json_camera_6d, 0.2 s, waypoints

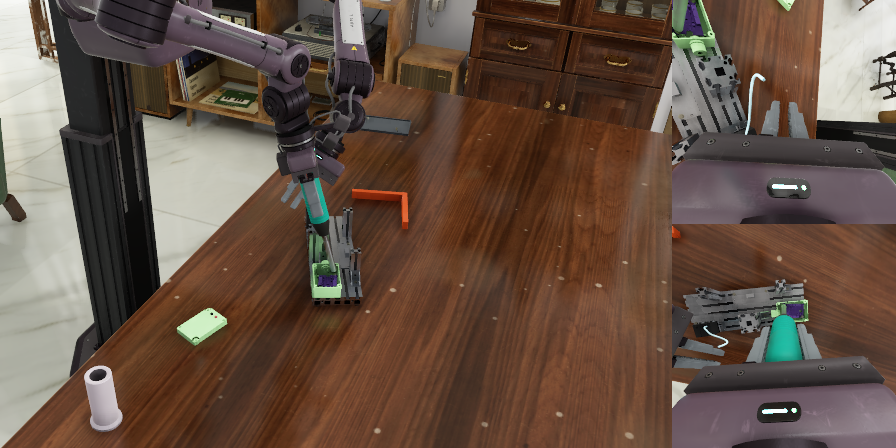R -37 -35 1322, 24 87 42, 7 42 -91, 36. L -93 -49 1467, -56 83 5, -83 -56 1, 12. Base. Camera 873, 4 -84 -54
{"right": {"position": [-0.037, -0.035, 1.322], "rotation": [0.969, -0.245, -0.043, 0.066, 0.420, -0.905], "gripper": 0.036}, "left": {"position": [-0.093, -0.049, 1.467], "rotation": [-0.039, 0.034, -0.999, -0.826, -0.564, 0.013], "gripper": 0.012}, "base": [0.000, 0.000, 0.000]}

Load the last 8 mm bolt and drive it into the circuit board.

{"right": {"position": [-0.038, -0.032, 1.325], "rotation": [0.968, -0.247, -0.043, 0.068, 0.420, -0.905], "gripper": 0.026}, "left": {"position": [-0.093, -0.049, 1.467], "rotation": [-0.039, 0.034, -0.999, -0.826, -0.564, 0.013], "gripper": 0.012}, "base": [0.000, 0.000, 0.000]}
